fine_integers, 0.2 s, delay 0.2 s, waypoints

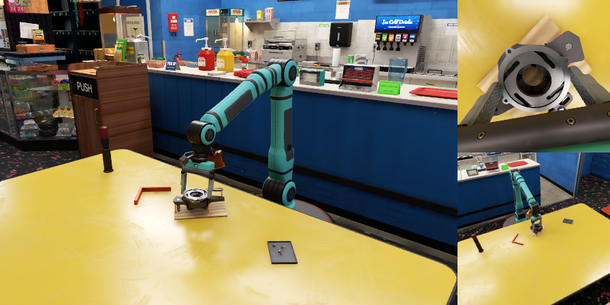R 628 -149 840, 17 -2 -99, 5 -100 3, 98. Base. Camera 1694 491 1424, -85 -41 -33, -43 90 0
62830,-14942,84008,31020,771,2662,9850,0,0,0

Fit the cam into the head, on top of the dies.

62854,-14750,83379,30961,1195,2902,8500,57,79,-1
